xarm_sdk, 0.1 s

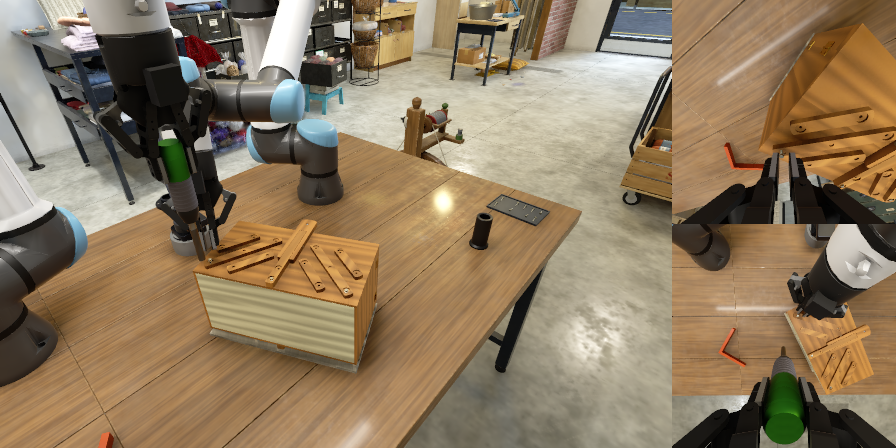R 389 -133 416, -1 1 -100, 0 100 1, 31. L 298 -79 219, 32 -19 -93, 50 87 -1, 10. Camera 854 -306 619, -58 58 -57, 72 70 -3
right.set_servo_cartesian([388.7, -133.3, 416.3, 179.5, -0.4, -179.9])
right.set_gripper_position(306)
left.set_servo_cartesian([297.8, -78.9, 219.5, -179.5, 21.8, 150.2])
left.set_gripper_position(102)

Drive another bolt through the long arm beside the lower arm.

right.set_servo_cartesian([356.3, -115.1, 400.4, 179.2, -0.6, -179.9])
right.set_gripper_position(210)
left.set_servo_cartesian([301.7, -60.4, 232.5, -178.0, 20.8, 152.8])
